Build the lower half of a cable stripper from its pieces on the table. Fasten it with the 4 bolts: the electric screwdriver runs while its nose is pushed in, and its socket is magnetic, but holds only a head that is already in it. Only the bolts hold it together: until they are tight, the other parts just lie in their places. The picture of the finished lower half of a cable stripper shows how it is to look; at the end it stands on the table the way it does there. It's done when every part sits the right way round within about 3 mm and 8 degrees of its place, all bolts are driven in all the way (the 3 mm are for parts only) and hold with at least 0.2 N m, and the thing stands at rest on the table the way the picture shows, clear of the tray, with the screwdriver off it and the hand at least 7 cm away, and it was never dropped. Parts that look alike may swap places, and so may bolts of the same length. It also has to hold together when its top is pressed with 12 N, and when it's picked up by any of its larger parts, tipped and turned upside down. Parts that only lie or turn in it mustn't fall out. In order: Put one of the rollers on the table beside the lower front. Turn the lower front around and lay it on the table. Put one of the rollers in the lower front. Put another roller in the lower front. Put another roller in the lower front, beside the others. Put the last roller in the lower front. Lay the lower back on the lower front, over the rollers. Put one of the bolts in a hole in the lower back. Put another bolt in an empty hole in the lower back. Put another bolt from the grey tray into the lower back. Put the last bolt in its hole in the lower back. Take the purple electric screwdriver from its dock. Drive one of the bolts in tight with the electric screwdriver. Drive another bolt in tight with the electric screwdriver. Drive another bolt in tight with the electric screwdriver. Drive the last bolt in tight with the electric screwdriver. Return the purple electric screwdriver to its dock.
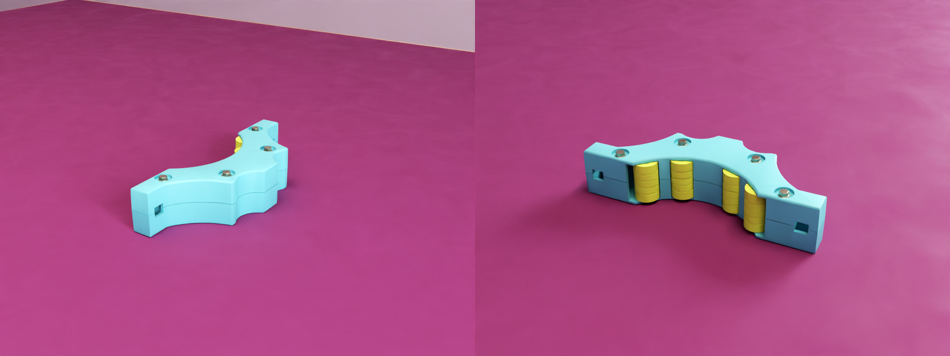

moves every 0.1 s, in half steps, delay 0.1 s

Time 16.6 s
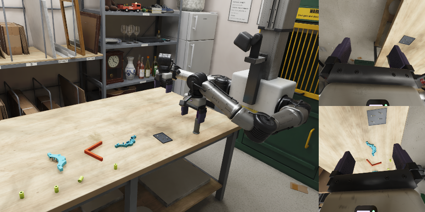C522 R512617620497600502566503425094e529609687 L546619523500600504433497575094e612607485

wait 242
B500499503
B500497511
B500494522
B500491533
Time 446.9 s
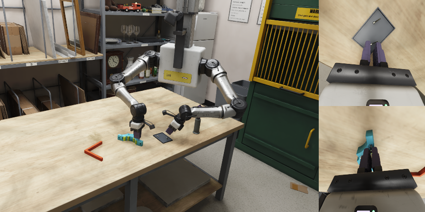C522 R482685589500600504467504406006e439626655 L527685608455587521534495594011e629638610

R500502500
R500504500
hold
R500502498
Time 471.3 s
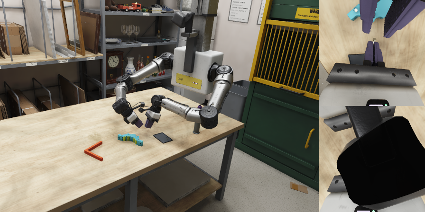C522 R481669602560575527539502408020e449631669 L492678605467594490461496592002e578637568

hold
L498500502500500500500
hold
L500500500
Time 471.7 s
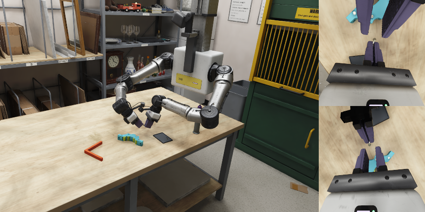C522 R481669602560575527539502408020e449631669 L492677606466594491463496593002e579637568

hold
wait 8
R504504502500500498492
R509508507
R513512510
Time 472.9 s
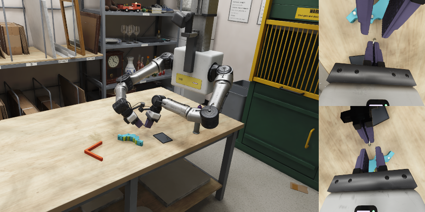C522 R482669602561575527539502408020e449631669 L492677605466594491463496593002e579637568

R511514507
R509512505500500498500
R508508503
R506506503
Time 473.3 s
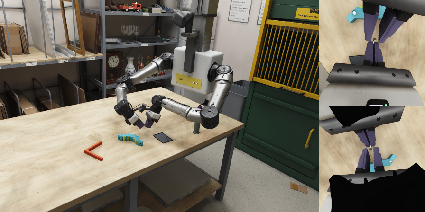C522 R484672604561574527539502408012e449633670 L492677606466594491463496593002e579637568

R504506502
hold
R502502500
R502502500500500500488
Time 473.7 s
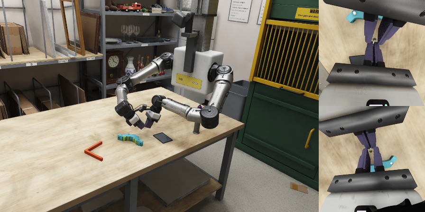C522 R485673604561574527539502408012e449634671 L492677606466594491463496593002e579637568

hold
hold
hold
hold
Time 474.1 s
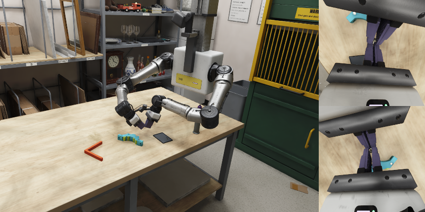C522 R485673604561574527539502408006e449634671 L492677605466594491463496593002e579637568

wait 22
L500500500500500500514
L500500500500500500509
hold
hold
hold
hold
R498498500
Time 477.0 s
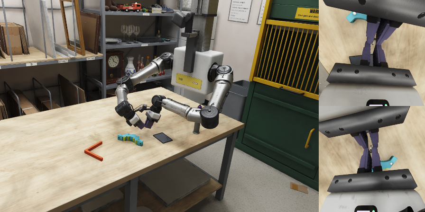C522 R485673604561574527539502408006e449634671 L492677605466594491463496593011e579637568

R496494499 L502496500
R492488497500500502500 L506490499
R486484496499500504500 L510482497
R474484495497500510500 L518480488500498498500
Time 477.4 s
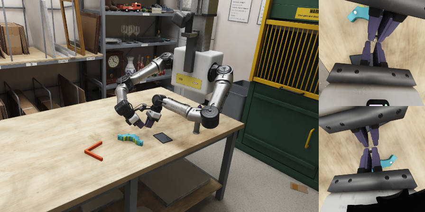C522 R484671604561575527539502408006e449633671 L493676605466594491463496593011e579637567

R457490490491500521500 L529482476502494496500e527482481
R437502488488500535500 L541490461503490494500
R415514487482500550500 L555498447503488492500
R405524490476500559500 L563500433505484491500
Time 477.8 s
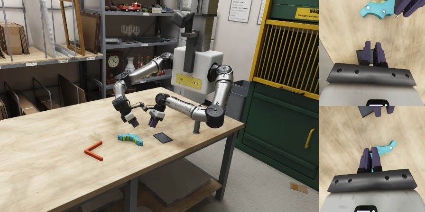C522 R474671602545587521538503408006e446628671 L500673599470595490458496591011e585633564

R405532488476500559500 L568500428505482491500
R417536487481500552500 L566500428505484491500e571480481
R441536488485500538500 L555500432505486491500
R463532493491500525500 L542500443503488492500
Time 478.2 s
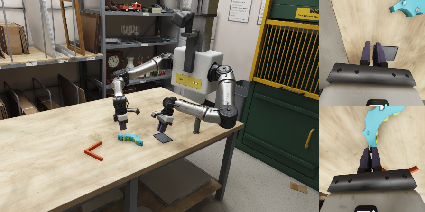C522 R456678600506600506537504407006e442623675 L514673583477597491447496585011e600631559

R482526498496500512500 L527502463503492494500
R496516501498500504500 L517502480502496496500
R500508502
hold
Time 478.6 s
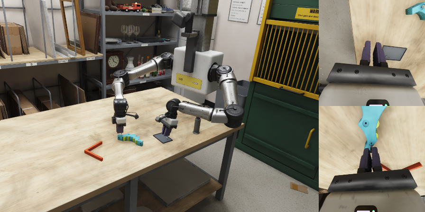C522 R452683600498600503537503407006e442624675 L519673576481598492443496582011e608628558

hold
hold
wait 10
R500500498500500498500
R500500498502500496500
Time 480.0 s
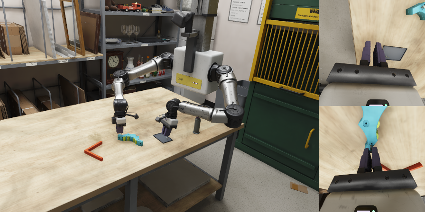C522 R452683600498600503537503407006e442624676 L519673576481598492443496582011e608628558

R500502500502500496500
R500506500501500496500
hold
R502502498
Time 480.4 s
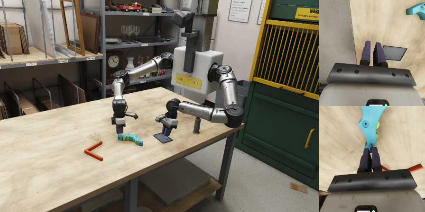C522 R452684600501600504537503407006e442625675 L519673576481598492443496582011e608628558

hold
hold
hold
hold
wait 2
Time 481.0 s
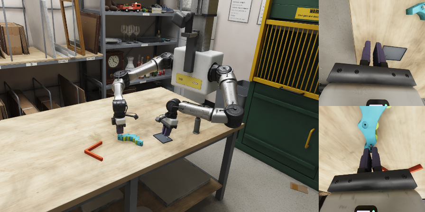C522 R453684599501600504537503407006e443625675 L519673576481598492443496582011e608628558

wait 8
R500502500
hold
R500502502
R500502502
hold
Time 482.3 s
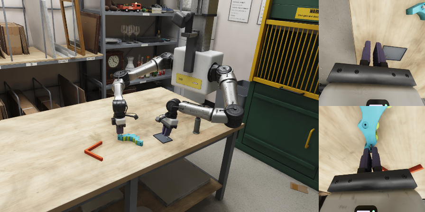C522 R453684599501600504537503407006e443625675 L519673576481598492443496582011e608628558

R498502500
R498504498
hold
R502502500
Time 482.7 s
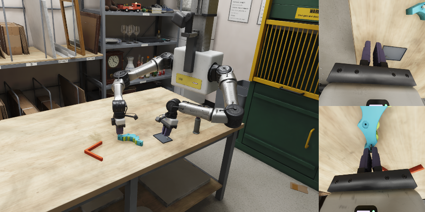C522 R452685599501600504537503407006e443625675 L519673576481598492443496582011e608628558

hold
R500504502
R500502500
hold
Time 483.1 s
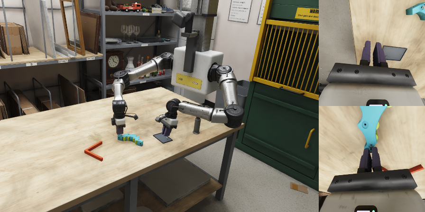C522 R452685599501600504537503407006e443625675 L519673576481598492443496582011e608628558

hold
hold
hold
hold
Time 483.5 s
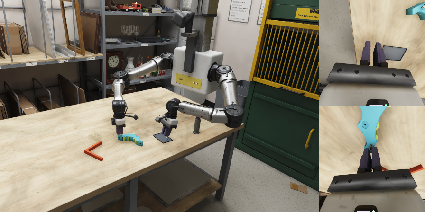C522 R452685599501600504537503407006e443625675 L519673576481598492443496582011e608628558

hold
hold
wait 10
R500500500
R502498500
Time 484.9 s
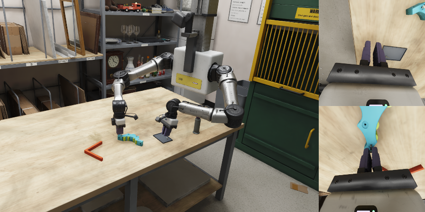C522 R452685599501600504537503407006e443625675 L519673576481598492443496582011e608628558

R502496500
R500496500
hold
hold
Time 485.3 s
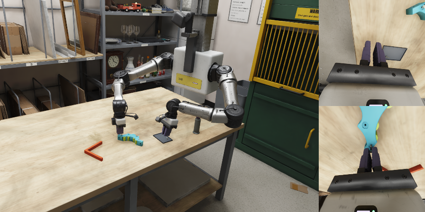C522 R453684599501600504537503407006e443625675 L519673576481598492443496582011e608628558

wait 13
R502502500
hold
R502502500
R500502500
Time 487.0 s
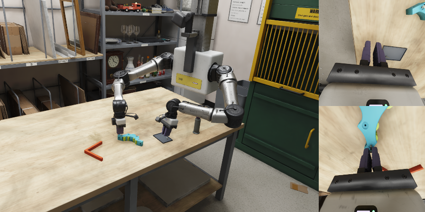C522 R453685599501600504537503407006e443625675 L519673576481598492443496582011e608628558

R496504499
R498504500
R502502500
R502502500
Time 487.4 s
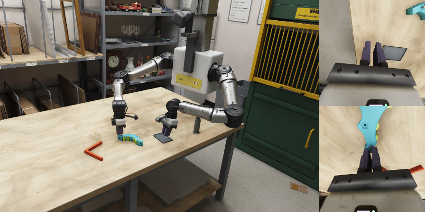C522 R453685599501600504537503407006e443625675 L519673576481598492443496582011e608628558

R498502500
R498502500
R500502498
R502502498
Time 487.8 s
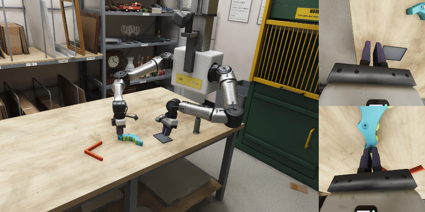C522 R453686599501600504537503407006e443626675 L519673576481598492443496582011e608628558

R502502500
hold
hold
hold
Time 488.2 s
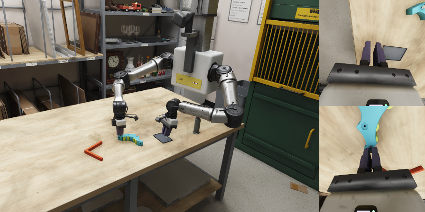C522 R453686599501600504537503407006e443626675 L519673576481598492443496582011e608628558

hold
hold
hold
hold
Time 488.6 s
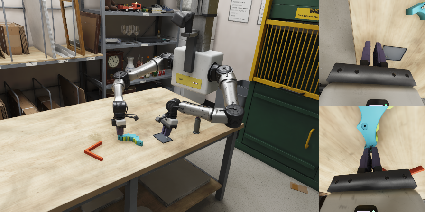C522 R453686599501600504537503407006e443626675 L519673576481598492443496582011e608628558

hold
hold
hold
hold
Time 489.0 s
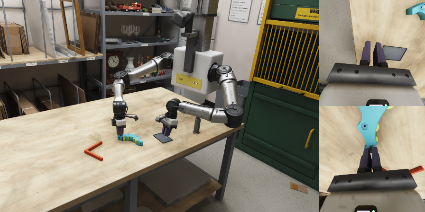C522 R453686599501600504537503407006e443626675 L519673576481598492443496582011e608628558

hold
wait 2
R500504500
R500506500
R500506500
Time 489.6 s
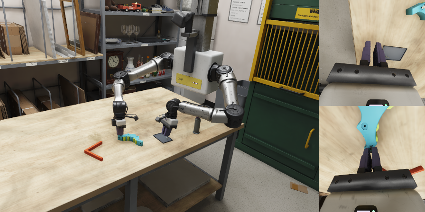C522 R453686599501600504537503407006e443626675 L519673576481598492443496582011e608628558

R500506500
R500506502
R500506502
hold
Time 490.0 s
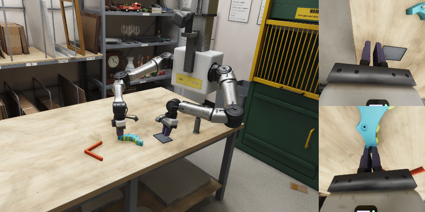C522 R453688599501600504537503407006e443626675 L519673576481598492443496582011e608628558

R500502500
R500502500
R500504500
hold
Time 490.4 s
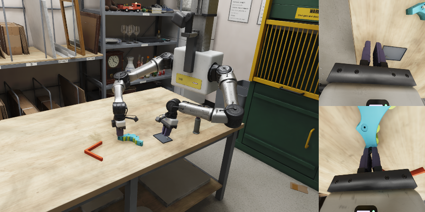C522 R453688599501600504537503407006e444627675 L519673576481598492443496582011e608628558

hold
hold
hold
hold
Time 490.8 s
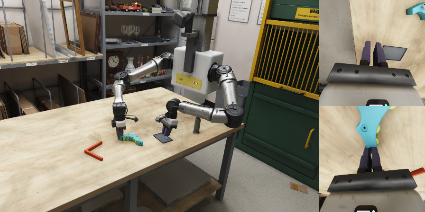C522 R453689599501600504537503407006e444627675 L519673576481598492443496582011e608628558

hold
hold
hold
hold
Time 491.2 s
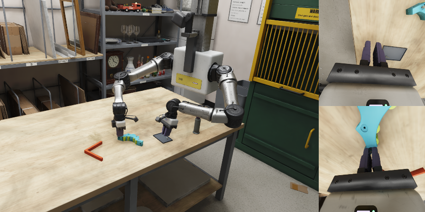C522 R453689599501600504537503407006e444627675 L519673576481598492443496582011e608628558

hold
hold
hold
hold
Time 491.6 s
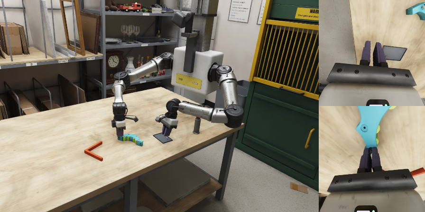C522 R453689599501600504537503407006e444627675 L519673576481598492443496582011e608628558

hold
hold
hold
hold
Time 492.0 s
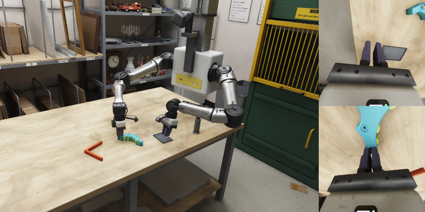C522 R453689599501600504537503407006e444627675 L519673576481598492443496582011e608628558

hold
hold
hold
hold
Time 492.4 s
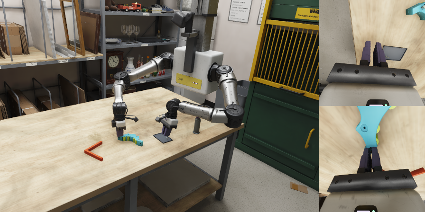C522 R453689599501600504537503407006e444627675 L519673576481598492443496582011e608628558

hold
hold
hold
hold
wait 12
